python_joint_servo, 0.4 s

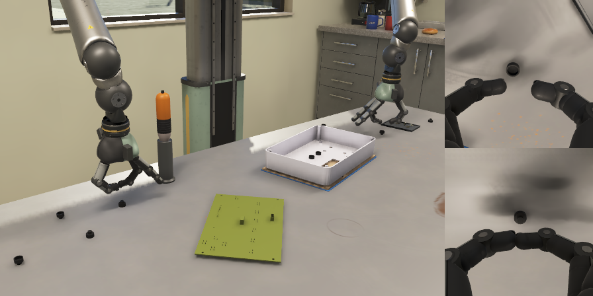R joints -20 71 -14 85 -58 -15 -12, 267 -570 41, -7 1 -100, -4 100 2, 0, tips 0 -11 124, 23 97 134, 0 4 122, -23 96 135. L joints 65 65 -117 102 -41 -20 -8, 346 388 38, 0 0 -100, 63 78 0, 24, tips 0 22 129, 23 -102 129, 0 -20 131, -23 -101 131. Torso joints 885. Base. Camera 1172 -986 514, -73 58 -35, 62 78 1
right.servo_j([-0.350, 1.243, -0.242, 1.483, -1.010, -0.256, -0.213])
right.gripper.move(0.000)
right.move_thumb(0.000, -0.011, 0.124)
right.move_index(0.023, 0.097, 0.134)
right.move_middle(0.000, 0.004, 0.122)
right.move_ring(-0.023, 0.096, 0.135)
left.servo_j([1.128, 1.143, -2.048, 1.781, -0.721, -0.341, -0.145])
left.gripper.move(0.024)
left.move_thumb(0.000, 0.022, 0.129)
left.move_index(0.023, -0.102, 0.129)
left.move_middle(0.000, -0.020, 0.131)
left.move_ring(-0.023, -0.101, 0.131)
torso.move(0.885)
base.move(0.000, 0.000, 0.000)

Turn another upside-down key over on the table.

right.servo_j([-0.308, 1.229, -0.258, 1.475, -1.051, -0.275, -0.207])
right.gripper.move(0.010)
right.move_thumb(0.000, -0.015, 0.129)
right.move_index(0.023, 0.103, 0.129)
right.move_middle(0.000, 0.014, 0.131)
right.move_ring(-0.023, 0.101, 0.130)
left.move_index(0.023, -0.102, 0.130)
left.move_middle(0.000, -0.020, 0.130)
left.move_ring(-0.023, -0.103, 0.129)
